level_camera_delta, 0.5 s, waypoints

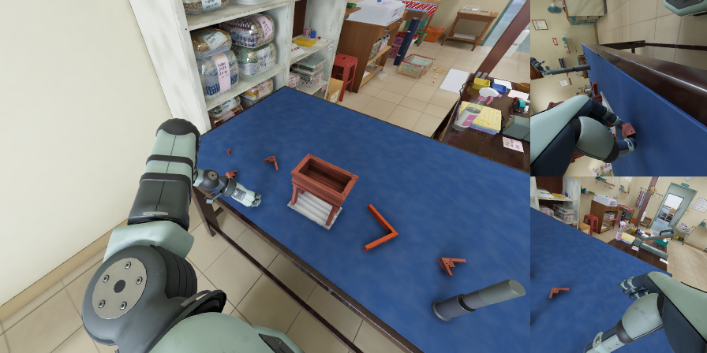R 686 356 -36, -39 87 32, 64 0 77, 81, tips 13 -10 103, 18 89 104, 3 89 105, -11 90 102. L -37 659 475, 49 71 51, -73 1 69, 8, tips 13 -25 104, 13 -53 106, 6 -37 59, -9 -34 52. Base. Head 39 48. Camera 1439, 0 74 67, 100 0 0

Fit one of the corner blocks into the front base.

R500500500 L499508500500500500492t500497499i500504499m500500499r500500499 B500500500
